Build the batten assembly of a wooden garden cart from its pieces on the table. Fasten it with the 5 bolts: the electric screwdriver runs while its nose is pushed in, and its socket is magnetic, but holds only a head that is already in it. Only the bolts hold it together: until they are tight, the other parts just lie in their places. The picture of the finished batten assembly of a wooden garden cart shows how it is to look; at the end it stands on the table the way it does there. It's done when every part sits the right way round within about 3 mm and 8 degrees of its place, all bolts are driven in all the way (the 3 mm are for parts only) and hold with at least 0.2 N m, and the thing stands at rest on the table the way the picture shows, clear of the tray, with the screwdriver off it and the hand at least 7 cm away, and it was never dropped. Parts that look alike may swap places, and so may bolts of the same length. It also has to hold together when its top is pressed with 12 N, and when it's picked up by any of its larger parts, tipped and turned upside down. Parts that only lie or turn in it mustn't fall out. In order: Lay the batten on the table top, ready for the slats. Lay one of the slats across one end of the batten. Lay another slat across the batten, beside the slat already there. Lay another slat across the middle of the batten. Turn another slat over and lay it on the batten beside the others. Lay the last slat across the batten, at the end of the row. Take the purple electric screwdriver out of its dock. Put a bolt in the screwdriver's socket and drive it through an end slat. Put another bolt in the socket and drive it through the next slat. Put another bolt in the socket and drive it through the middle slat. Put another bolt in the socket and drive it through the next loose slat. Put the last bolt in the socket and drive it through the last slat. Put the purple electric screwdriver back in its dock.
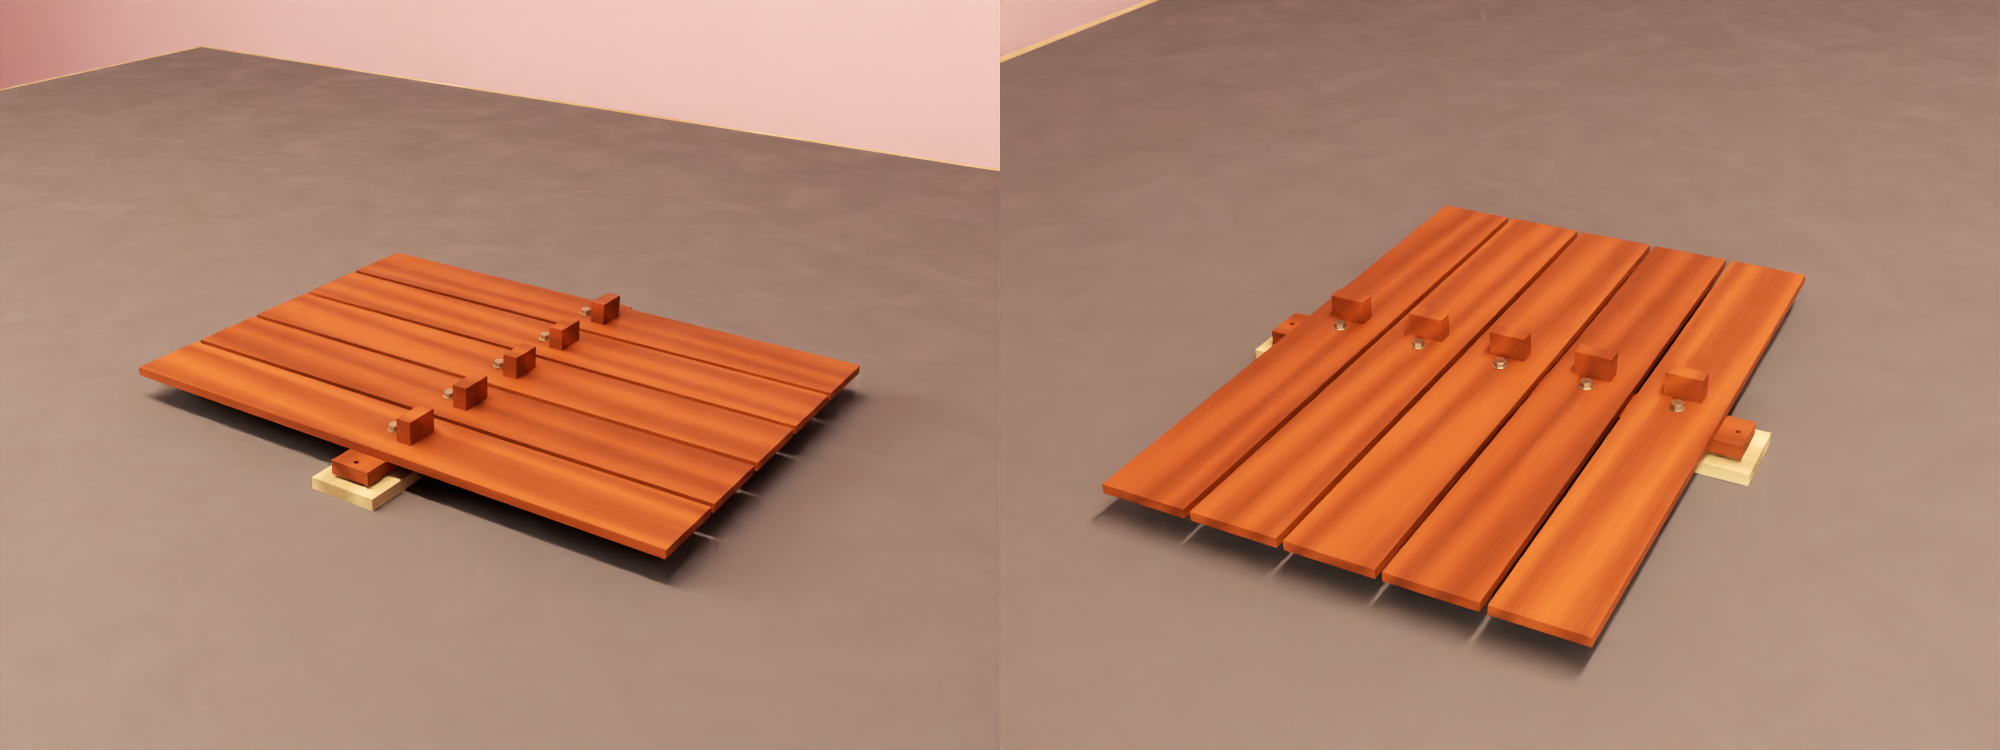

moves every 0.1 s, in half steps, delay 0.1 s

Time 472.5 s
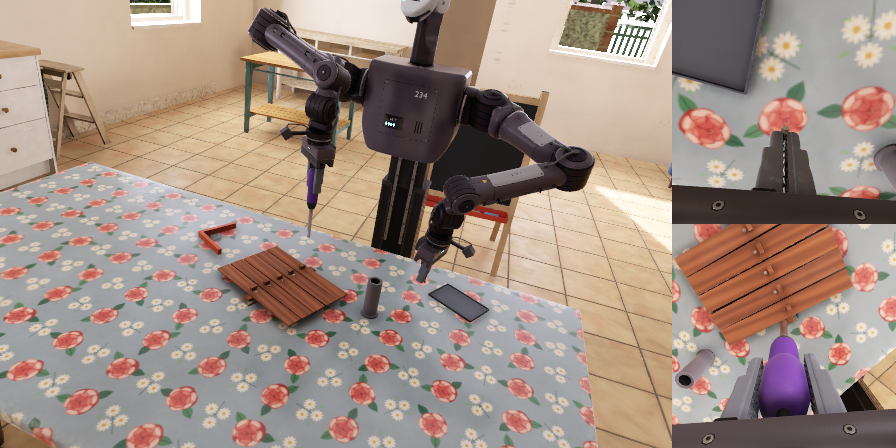C527 R498623537500600500458500591035e456533596 L577676524490599510430500428002e653584525

L456492516498564499500e435494469
L458492517498566499500
L458492517500566500500
L460494518500566500500e429478476
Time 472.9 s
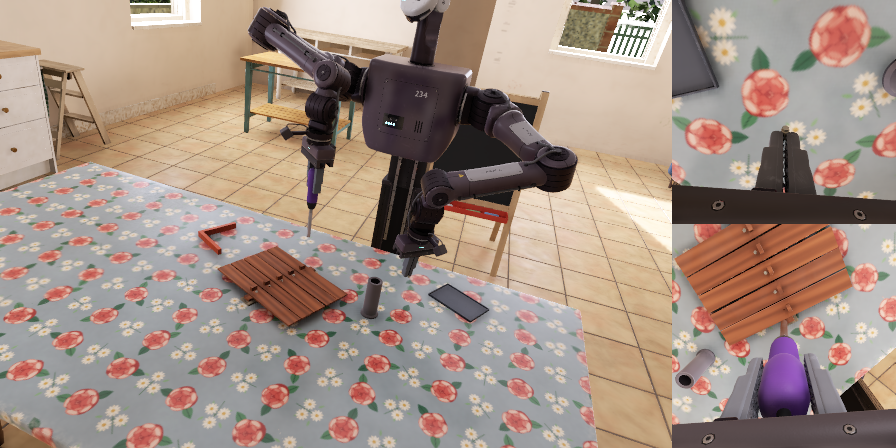C527 R498623537500600501458500591035e456533595 L566675527497599514402500478002e638583519

L461494516500566500500
L460492513500566500500e426470483
L460494513500566500500e421462487
L461494511499564502500
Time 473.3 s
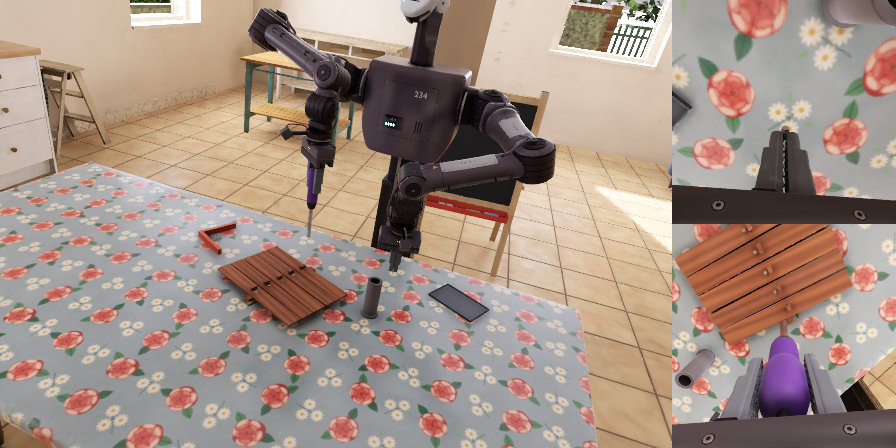C527 R497623537500600500458500591035e456533596 L556673529505599513404500529002e622576515

L459494511499564502500
L460494509496564503500
L461494510491564509500
L464496509488562514500e472480502
